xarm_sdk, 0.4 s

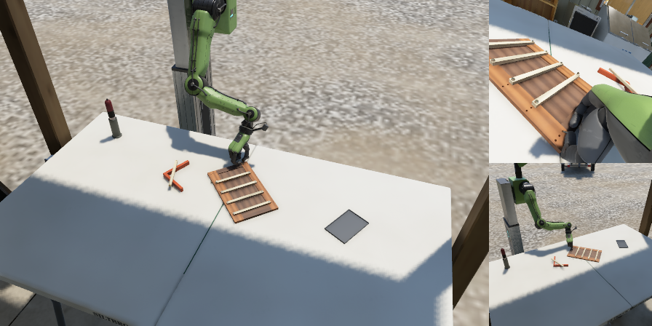R 348 -524 13, 14 -8 -99, -50 -87 0, 1, tips 17 35 106, 18 59 107, 7 43 74, -10 40 66. Base. Camera 821 -1827 1197, -25 72 -65, 95 33 -1
arm.set_servo_cartesian([348.4, -524.2, 12.5, -179.9, -9.2, -30.0])
arm.set_gripper_position(13)
arm.move_thumb(17.0, 34.8, 105.8)
arm.move_index(18.2, 59.1, 107.4)
arm.move_middle(6.6, 43.3, 73.8)
arm.move_ring(-10.3, 40.5, 65.8)
base.move(0.0, 0.0, 0.0)

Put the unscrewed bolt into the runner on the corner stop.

arm.set_servo_cartesian([349.1, -524.4, 8.3, -179.7, -9.2, -30.0])
arm.set_gripper_position(15)
arm.move_thumb(17.0, 34.6, 105.9)
arm.move_index(17.8, 59.3, 107.4)
arm.move_ring(-9.8, 40.4, 65.5)
